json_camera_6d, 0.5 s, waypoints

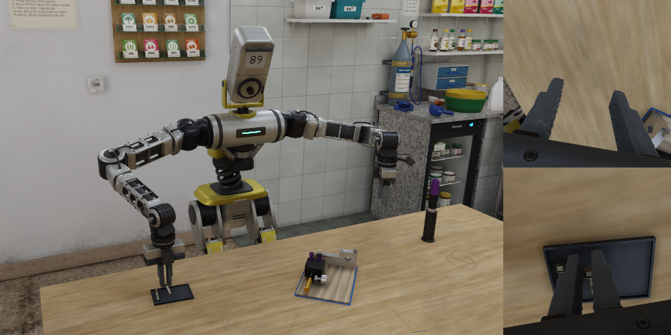R -253 335 1415, 0 96 29, 89 -13 44, 10. L 455 107 1671, -1 95 32, -8 31 -95, 46. Base. Camera 779, 1 -95 -30
{"right": {"position": [-0.253, 0.335, 1.415], "rotation": [-0.453, -0.260, 0.852, 0.891, -0.127, 0.435], "gripper": 0.010}, "left": {"position": [0.455, 0.107, 1.671], "rotation": [0.996, 0.039, -0.076, -0.084, 0.313, -0.946], "gripper": 0.046}, "base": [0.000, 0.000, 0.000]}

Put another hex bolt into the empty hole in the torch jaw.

{"right": {"position": [-0.183, 0.301, 1.425], "rotation": [-0.762, -0.030, 0.647, 0.641, -0.176, 0.747], "gripper": 0.000}, "left": {"position": [0.455, 0.107, 1.672], "rotation": [0.996, 0.033, -0.078, -0.084, 0.315, -0.945], "gripper": 0.046}, "base": [0.000, 0.000, 0.000]}
